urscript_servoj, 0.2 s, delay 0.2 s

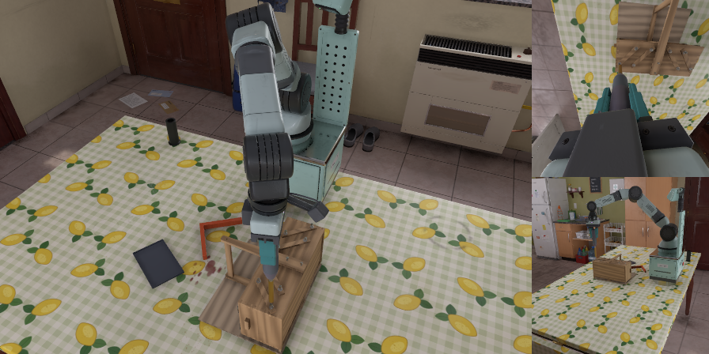R joints -3 39 28 74 -18 71 106, 532 157 1110, -1 0 -100, -97 -26 0, 32. Camera 1009 379 1735, -69 -33 -64, -42 91 -2
servoj([-0.0519, 0.6799, 0.4845, 1.2920, -0.3107, 1.2452, 1.8501])
rq_move(168)

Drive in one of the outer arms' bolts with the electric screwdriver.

servoj([-0.0524, 0.6809, 0.4807, 1.3105, -0.3133, 1.2216, 1.8544])
rq_move(206)
